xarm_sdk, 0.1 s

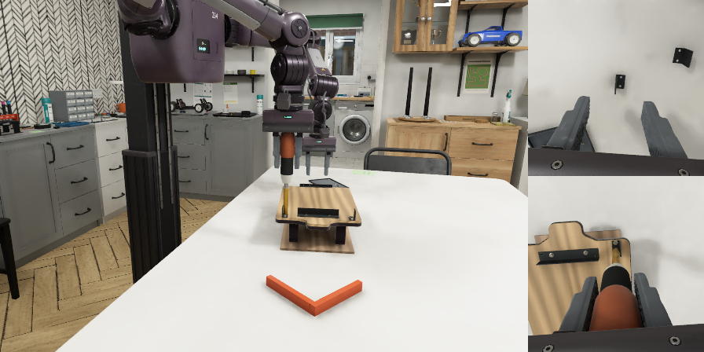R 487 -243 209, -1 -1 -100, -95 -32 1, 34. L 442 181 91, 0 0 -100, -92 -39 0, 50. Base. Camera 778 -1045 395, -39 89 -25, 92 40 1
right.set_servo_cartesian([486.8, -243.2, 209.3, 179.6, -0.3, -71.6])
right.set_gripper_position(266)
left.set_servo_cartesian([442.3, 180.8, 90.6, 179.8, 0.1, -67.3])
left.set_gripper_position(384)
base.move(0.0, 0.0, 0.0)

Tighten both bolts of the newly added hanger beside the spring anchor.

right.set_servo_cartesian([485.8, -243.4, 212.3, 179.8, -0.3, -71.6])
right.set_gripper_position(3)
left.set_servo_cartesian([442.0, 180.7, 91.3, 179.9, 0.1, -67.3])
